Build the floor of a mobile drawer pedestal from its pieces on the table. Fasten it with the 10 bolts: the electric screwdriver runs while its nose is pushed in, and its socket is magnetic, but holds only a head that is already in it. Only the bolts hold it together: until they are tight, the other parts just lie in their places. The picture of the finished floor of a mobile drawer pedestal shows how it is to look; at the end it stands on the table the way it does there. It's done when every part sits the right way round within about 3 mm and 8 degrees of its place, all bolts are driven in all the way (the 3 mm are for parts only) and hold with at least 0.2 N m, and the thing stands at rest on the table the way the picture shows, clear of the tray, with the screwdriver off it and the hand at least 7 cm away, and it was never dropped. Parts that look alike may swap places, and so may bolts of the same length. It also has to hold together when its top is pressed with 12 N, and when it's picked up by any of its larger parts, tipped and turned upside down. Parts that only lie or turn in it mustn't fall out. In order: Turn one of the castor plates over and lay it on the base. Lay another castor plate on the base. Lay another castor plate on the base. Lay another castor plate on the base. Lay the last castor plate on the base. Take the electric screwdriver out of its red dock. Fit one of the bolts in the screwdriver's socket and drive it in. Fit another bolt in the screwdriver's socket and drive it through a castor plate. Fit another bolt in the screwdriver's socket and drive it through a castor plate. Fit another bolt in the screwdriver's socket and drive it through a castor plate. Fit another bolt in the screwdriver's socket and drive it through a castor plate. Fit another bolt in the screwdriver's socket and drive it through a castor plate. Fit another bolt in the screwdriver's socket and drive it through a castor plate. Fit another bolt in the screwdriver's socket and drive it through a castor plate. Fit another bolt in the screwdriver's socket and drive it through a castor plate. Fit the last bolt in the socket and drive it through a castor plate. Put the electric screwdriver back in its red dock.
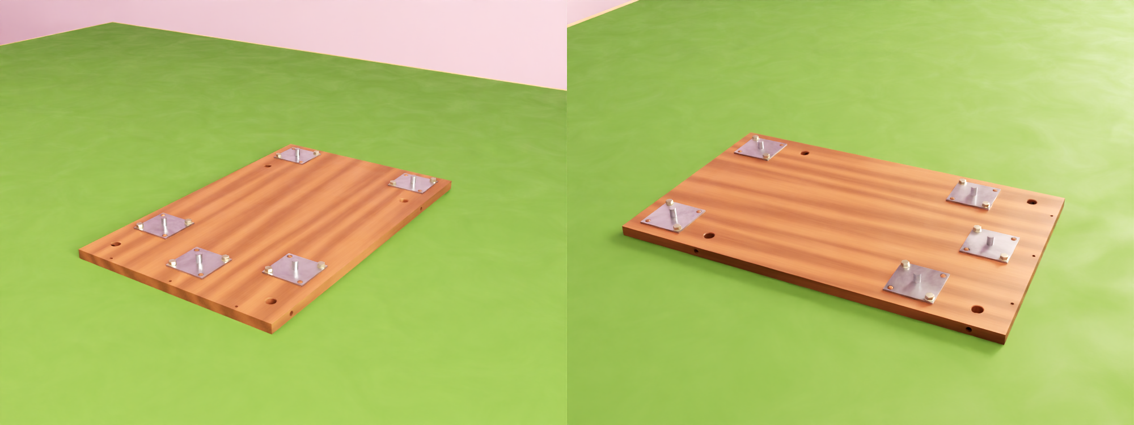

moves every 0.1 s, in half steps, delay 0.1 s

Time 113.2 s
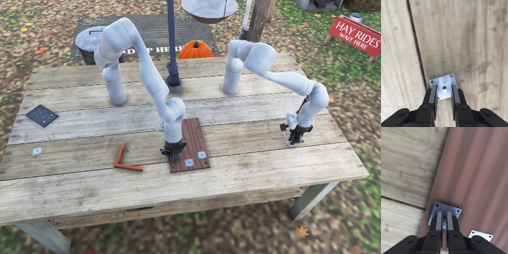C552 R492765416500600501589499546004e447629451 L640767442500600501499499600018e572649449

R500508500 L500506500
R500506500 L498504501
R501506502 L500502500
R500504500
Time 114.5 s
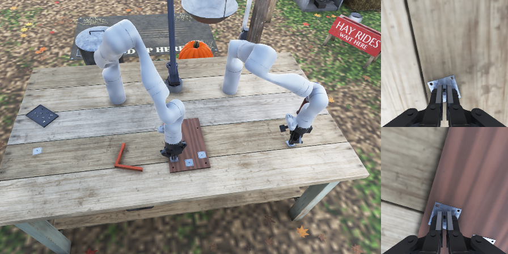C552 R492767416500600501589499546004e448631450 L641769442500600501499499600004e573650449

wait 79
R500504500500500500514
R500504500500500500512
hold
hold
hold
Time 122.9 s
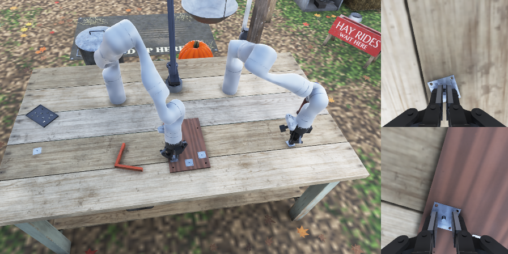C552 R492767416500600501589499546017e448631450 L641769442500600501499499600004e573650449

hold
R498502499 L500498500
R498492499 L500490500
R496480499500502500500 L498478501
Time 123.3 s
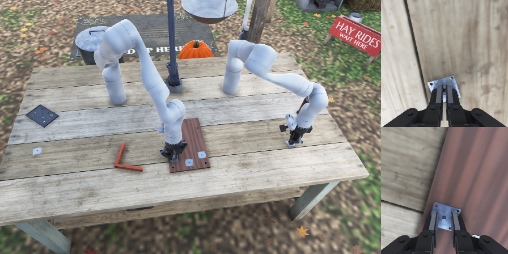C552 R492767416500600501589499546018e448631450 L641769442500600501499499600004e573650449

R491462498 L490464503500498500500
R478454502500504500500 L477456507500496500500
R449458502500508500500 L451458512500492500500e446468522
R422470504502510499500 L426468517500488500500
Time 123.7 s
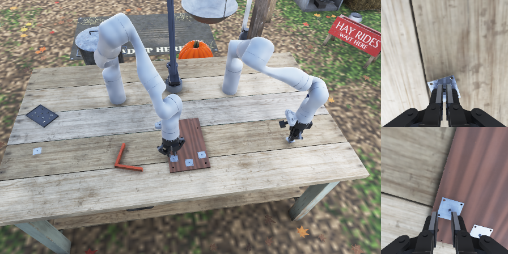C552 R489761416500600501589499545018e444626452 L638762443500600500497500600004e570644452

R401482501502514499500 L410482521502484499500
R397488503500518500500 L408488526502480499500
R395494505500522500500e447470519 L403494526502476499500e411486532
R397494503500524500500 L402496522500474500500
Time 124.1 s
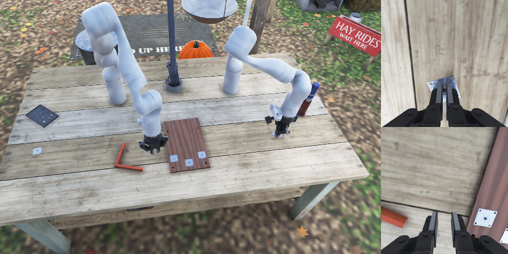C552 R468756417501600501594499533018e431619456 L618756448501600500483500599004e553638458

R395498503500526500500 L404498521501472502500
R395500505501528502500 L406496521501470502500e413498539
R396500507502530501500 L407496523502468499500
R402496505500532500500 L407498523502466499500
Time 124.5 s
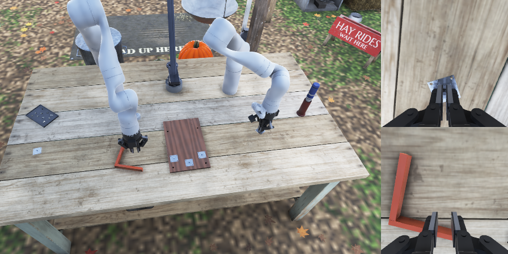C552 R445755418501600501599499514018e420614459 L598756453500600500462500593004e534636467

R403498503500532500500 L410498521501466502500e410514549
R405498504500532500500 L412496521501468502500
R407496504501532502500e468490513 L415496522501468502500e417520557
R410496507501532502500 L417496522501468502500
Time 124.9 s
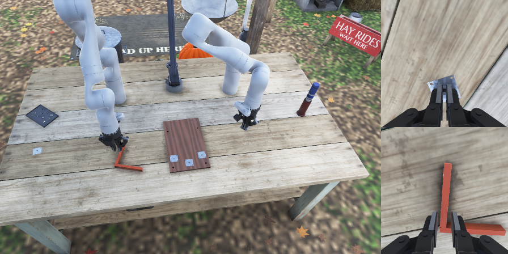C552 R427755419501600501600499493018e410611463 L581755457501600500443500582004e514638478

R410498507500534500500 L419498521502468501500
R410500507502534499500 L421500521502468499500
R414500506502532499500 L421500521500470500500
R416500505501530502500e474498505 L423498520501472502500
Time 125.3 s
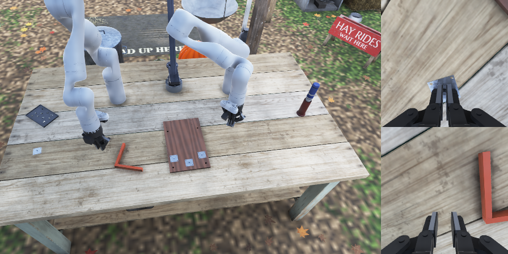C552 R405754420501600501594499466018e402610465 L561754462501600501422500563004e498642493

R419500507501530502500 L424496520501474502500
R419500507500530500500 L426496519501474502500e453526574
R415498508500530500500 L426496519500474500500
R415498508500530500500 L424496520501476502500
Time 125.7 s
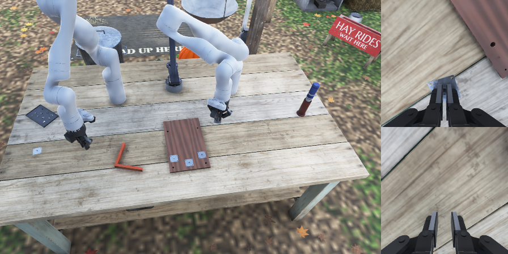C552 R387754422501600501584499445018e396610466 L545753467500600501411500546004e487647509

R414498506501530502500 L423500520501476502500
R414498504501530502500 L422504518501476502500
R409500503500530500500e469510494 L424506518500478500500e471536566
R404500500500532500500 L430510516500480500500
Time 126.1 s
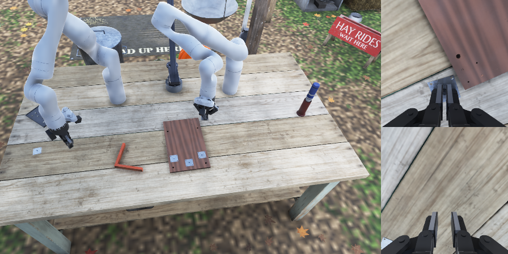C552 R368754423501600501569500428018e388611467 L528753471500600500404500529004e479652526

R399502502500532500500 L445518512501482502500
R396500501500530500500 L463526509501484502500
R395500503500528500500 L481528506501490502500
R399500504501526502500 L493522504501494502500
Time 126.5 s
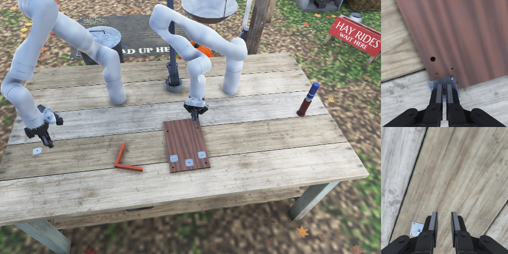C552 R346754423501600501551500414018e379614465 L517758473500600501401500517004e475660536

R412504504501522502500 L500512500501496502500
R426508504498520501500
R441514506498518501500
R455520504500514500500e479520485 L500500500
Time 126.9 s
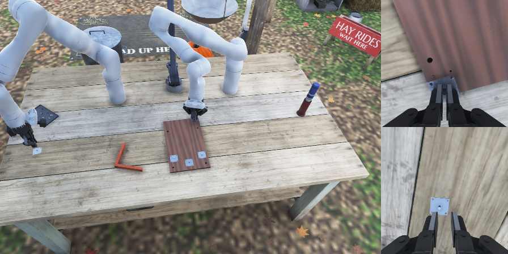C552 R328755425501600500536500407018e369619464 L517760474499600501401499515004e474662535

R477522500500508500500
R492520500501506502500
R498512499
R502506499
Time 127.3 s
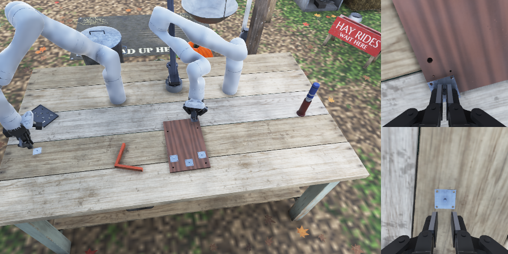C552 R324759425501600501530500405018e366623461 L517760474499600501401499515004e474662535

hold
hold
hold
hold
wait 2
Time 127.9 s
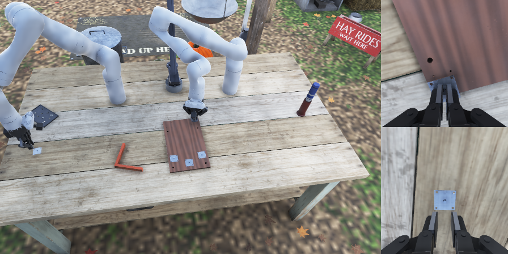C552 R324760425501600500530500405018e366623461 L517760474499600501401499515004e474662535

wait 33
R500508500 L500504500
R502518501 L501508502
R507526502 L501512502498500499500
R509526502 L501514502
R509526502 L499514502
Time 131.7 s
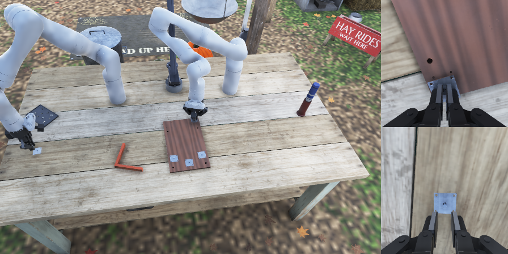C552 R324763425501600500530500405018e365624460 L517762474500600500401500515004e473663536

R506522500 L499512502
R502516499 L500512500
R500514500 L502510499e495514495
R499510502 L501508498
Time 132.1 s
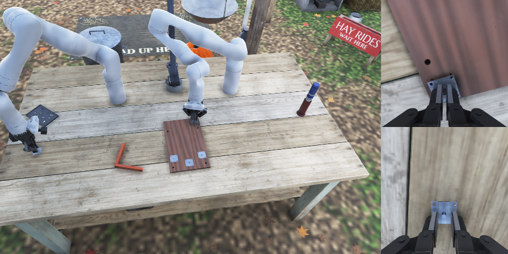C552 R326767425500600500530500405018e364626458 L517765474500600500401500515004e472665536

R499506502 L499508498
R500502500 L500506500
L500504500
L500504500
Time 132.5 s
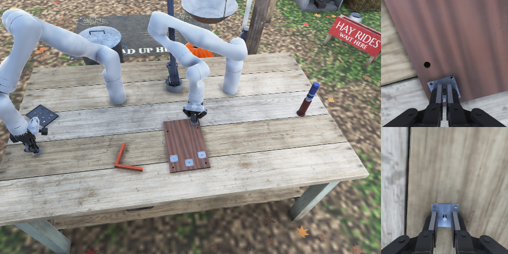C552 R326769425501600501530500405018e363627457 L517766474500600500401500515004e472667535

L500504500
hold
R500500500500500500482
hold
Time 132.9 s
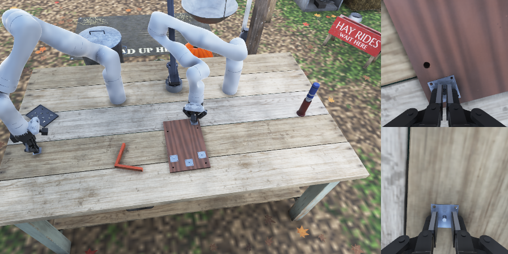C552 R326769425501600501530500405018e363627457 L517767474500600500401500515004e472668535

hold
hold
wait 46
L501504502500500500514
L501504502500500500512
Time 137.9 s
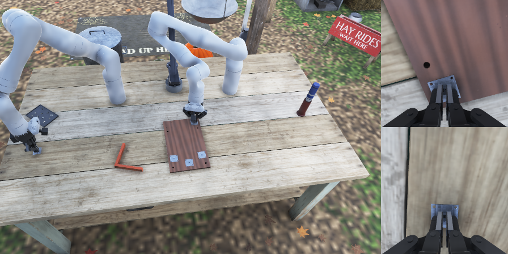C552 R326769425501600501530500405004e363627457 L517767474500600500401500515004e472668535

hold
L500502500
hold
R500494500 L500496500
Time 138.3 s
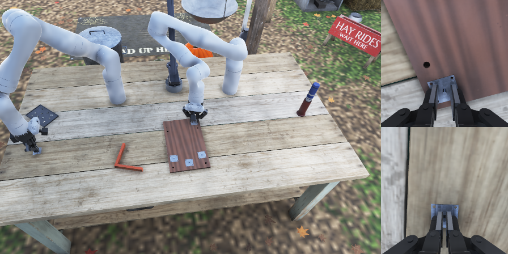C552 R326769425501600501530500405004e363627457 L517767474500600500401500515017e472668535

R500482500 L500486500
R506466498498502501500 L502468499
R515456502 L508452498500500500540
R539454505500506500500 L520438496500498500540
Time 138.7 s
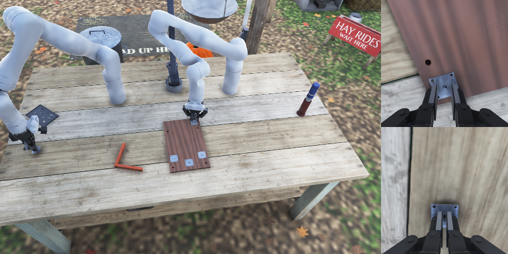C552 R326765425500600500529500404004e364625459 L517763474500600500401500515018e473665536

R563458511502510499500 L536428494500496500540e523448491
R587470515502512499500 L549420490500496500540
R596478516500514500500 L559418487500494500521
R600482515500518500500e573468515 L565418488502494499500
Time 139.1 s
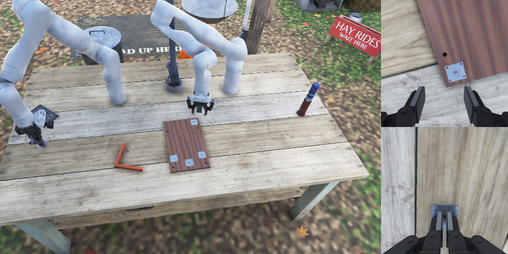C552 R336757427501600500524500403004e375617464 L523751473499600499401499513052e478653535

R598486516502522499500 L569420487501492498500
R596488514502524499500 L569422487501490498500
R596488516500526500500 L568420485502490499500
R596486516500528500500 L570422484502490499500
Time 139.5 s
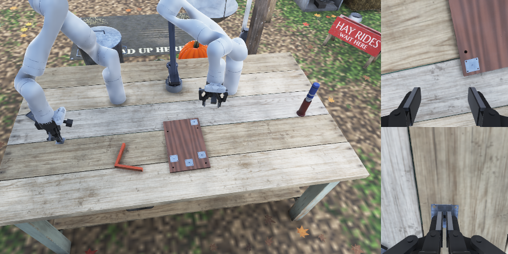C552 R360754431501600500508500400004e390610467 L538731470499600499400499507062e487639529

R594486517500528500500 L570424482501490498500
R592488517500528500500 L569430487501490498500
R588490518500528500500e559486525 L570438490502490499500
R584492518499528498500 L571448494502490499500
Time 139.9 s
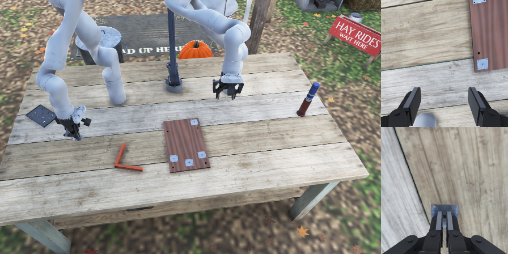C552 R380751434501600500486500401004e403606473 L553715467500600499400500500062e497629522

R582492516499528498500e555492524 L574458496500490500500
R580494517502526499500 L572468498500490500500
R580496517502526499500 L575474501502490499500
R580496517500528500500e557496525 L578480505501490498500
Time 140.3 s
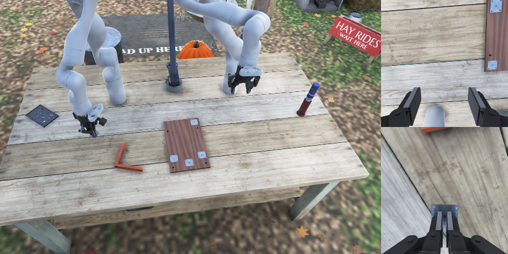C552 R398749438501600500466500406004e415604478 L568705466499600500400499492062e507622515

R580496517500530500500e568500528 L581486508499488498500
R578496517500528500500 L580494510500490500500
R572496519500526500500 L579500513500490500500
R570496519500526500500 L577502515499490498500
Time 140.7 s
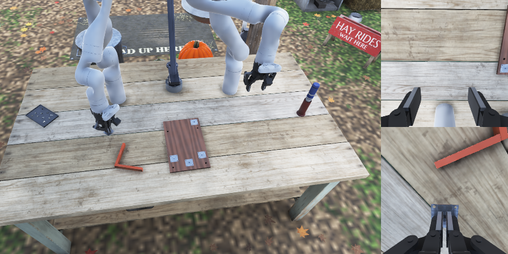C552 R415748441501600500447500415004e427603484 L585702468499600500401499485062e519616508

R573498521499528498500e538500531 L576502520499490498500
R573502523499528498500 L575500522502490499500
R574504525500526500500 L576500526502490499500
R576504526500526500500 L575502530499490498500e557480490
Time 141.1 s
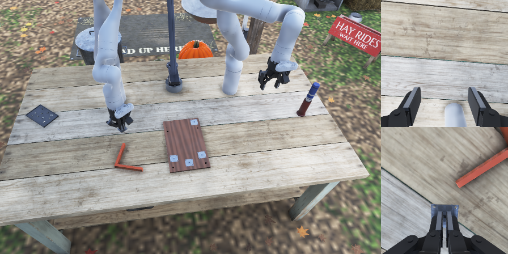C552 R430748446501600499430500428004e435603491 L602702472499600500403499477062e531612502

R579504527500528500500 L576502539499490498500
R580504531499528498500 L575502545499488498500
R581506535499526498500 L576500549499488498500
R584510538500526500500 L581504550500490500500
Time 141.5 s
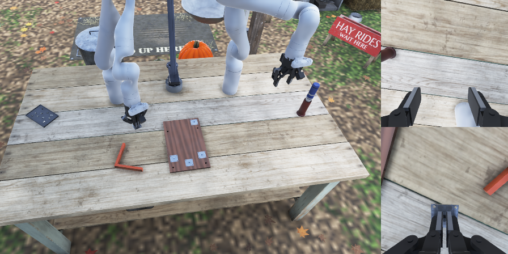C552 R445749451501600499419500442004e443604497 L616703478499600501404500471062e544608500

R589512541502528499500 L586506546500490500500
R586512540502524499500e553518539 L590506539501490498500
R579510536499520498500 L589502527501490498500
R573512531499520498500 L588500518499492498500
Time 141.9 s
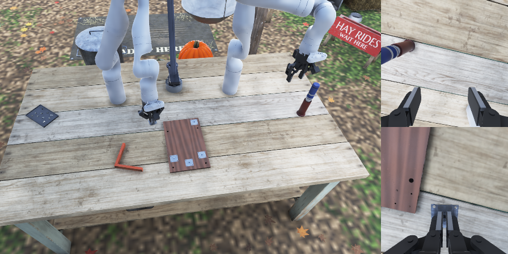C552 R466751461500600499408500461004e454608505 L636704489499600501407499462062e561606498

R569518530499518498500 L592502515499492498500
R555524526500516500500 L591504513499492498500
R538528516500514500500 L582504512500492500500
R521528509501510498500 L568506512500494500500
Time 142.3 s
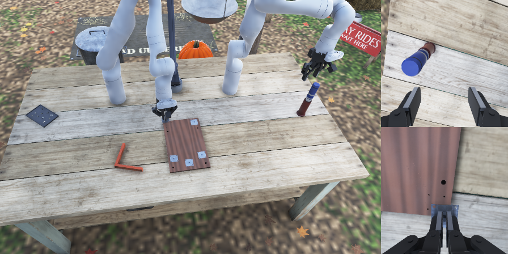C552 R480755467500600499403500474004e464612511 L655704493499600501410500457062e579609489

R507524504501506498500 L554510507499496498500
R498516501499504498500 L539512505499496498500
R498506499 L521516502
L507514502499498498500
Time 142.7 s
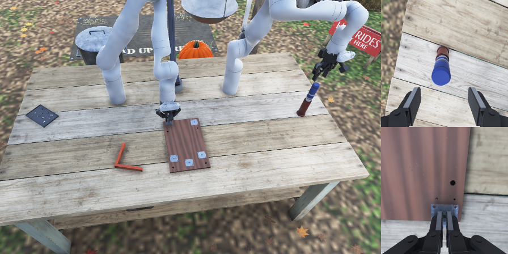C552 R483760468501600499402501480004e468615510 L667706494499600501411500454062e591614485

L500508500
hold
hold
hold
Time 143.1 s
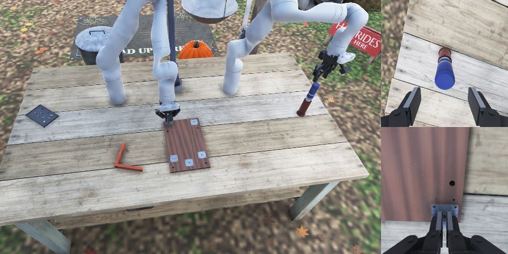C552 R483761468501600499402501480004e468615510 L668708495500600501412500453062e592615484

hold
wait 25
R500502500501502502500
R500506500
R500510500
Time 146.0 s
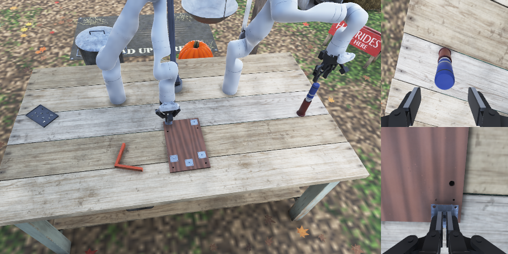C552 R483761468500600499402500481004e468615510 L668708495500600501412500453062e591615484

R500512500
R501514502
R501514502
R500512500
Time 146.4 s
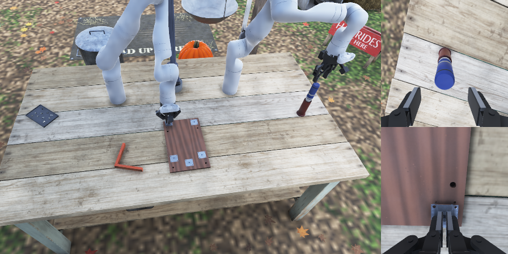C552 R483764468500600499402500481004e470617509 L668708495500600501412500453062e591615484

R499510498
R500510500
R500508500e510508499
R500506500
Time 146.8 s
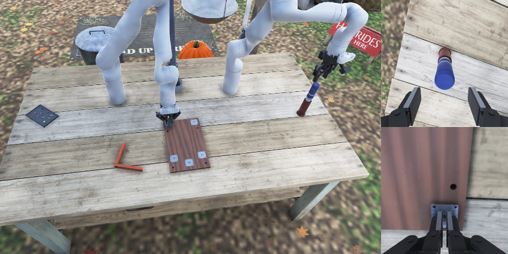C552 R483766468500600499402500481004e472618507 L668708495500600501412500453062e591615484

R500506500
hold
R500504500
R500504500
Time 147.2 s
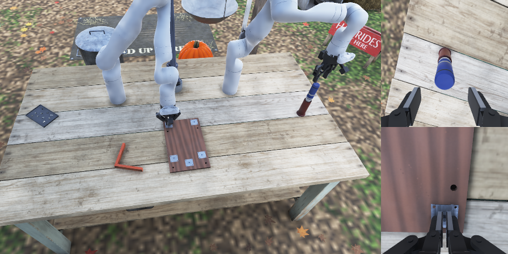C552 R483767468500600499402500481004e473619507 L668708495500600501412500453062e591615484

hold
R500506500
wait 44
R500506500500500500514
R500506500500500500512
hold
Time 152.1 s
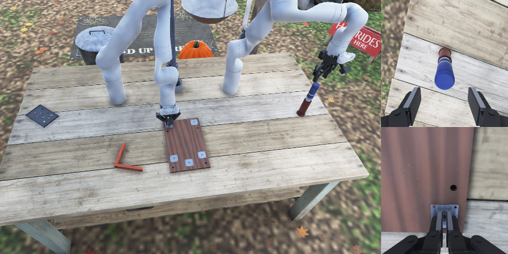C552 R483767468501600499402500481004e473619507 L668708495500600501412500453062e591615484

hold
R498498499
R498490499
R498474499
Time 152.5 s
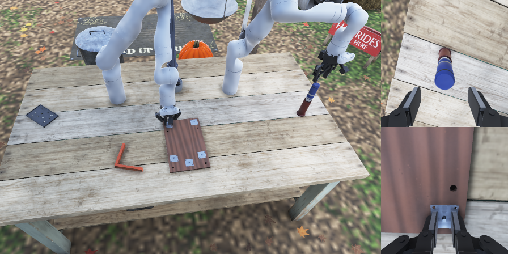C552 R482767468500600499402500481018e473619507 L668708495500600501412500453062e591615484

R493458496
R480450489501500502490
R459448479501502502500
R440448471500504500500
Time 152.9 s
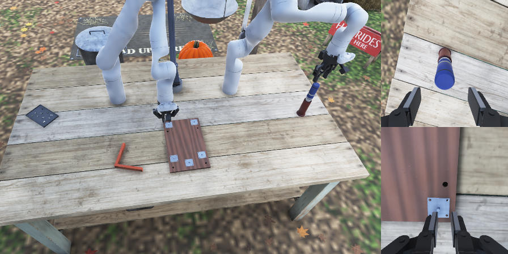C552 R479758466500600499402500481018e467615510 L668708495500600501412500453062e591615484

R423452462500506500500
R415458458501506502500
R413462456501508502500e453478482
R413464458501510502500
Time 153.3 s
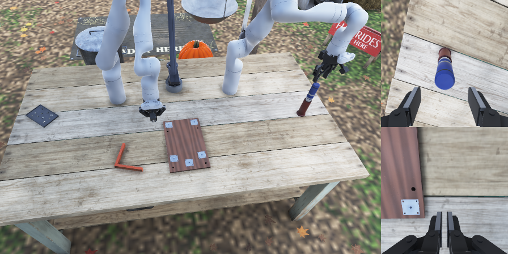C552 R463748458501600499401500485006e454607507 L668708495500600501412500453062e592615484

R413468458500510500500
R413470458501510502500
R411470459501512502500
R412468461501512502500e469492486
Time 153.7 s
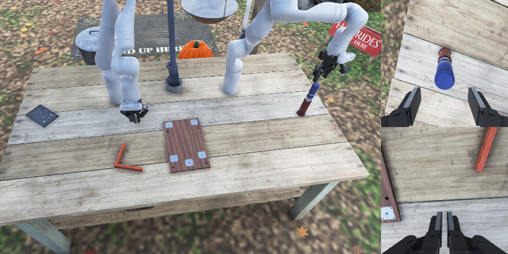C552 R444741450501600499400500493006e443603503 L668708495500600501412500453062e592615484

R409470466499512502500
R409474472501514502500
R407480479500514500500
R404486484500514500500
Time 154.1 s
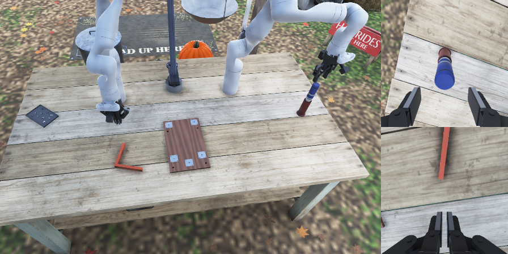C552 R424735443500600499400500503006e436601500 L668708495500600501412500453062e592615484

R400488493501514502500e480498481
R399490498499514502500
R399496504499516502500
R400500508500516500500
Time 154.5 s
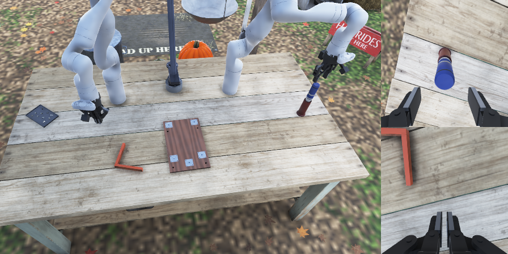C552 R403732442500600499401500513006e429601496 L668708495500600501412500453062e592615484

R399500512500514500500
R399500517501514502500e479506464
R401500526501516502500
R406500533500516500500
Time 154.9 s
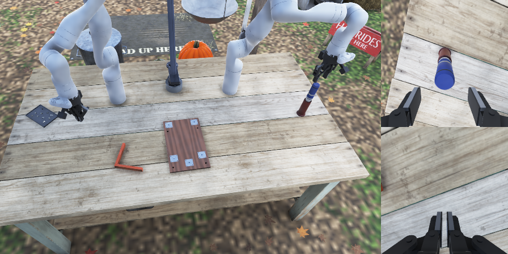C552 R381732445500600499403500524006e424601489 L668708495500600501412500453062e592615484

R405504540500514500500
R408508543501514502500
R410508549501514502500e462508467
R413506552501514502500
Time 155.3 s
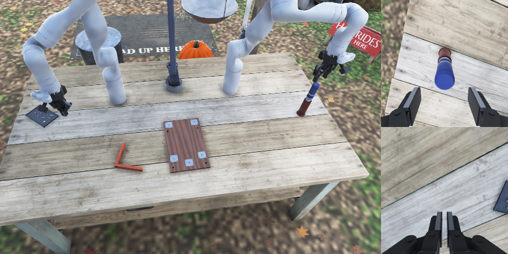C552 R361733454500600499406500534006e416602482 L668708495500600501412500453062e592615484

R413506554498512501500
R416506555498512501500
R419508559500512500500
R420508560501510502500e440516473
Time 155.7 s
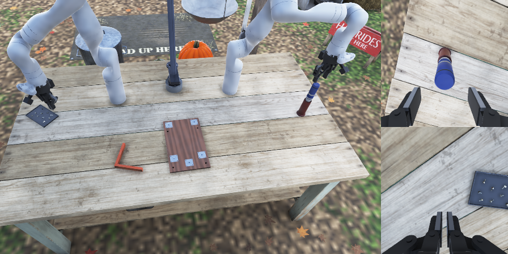C552 R343735466500600499410501543006e404604476 L668708495500600501412500453062e592615484

R421508558501510502500
R426510554500510500500
R433510550500508500500
R442508544501506502500
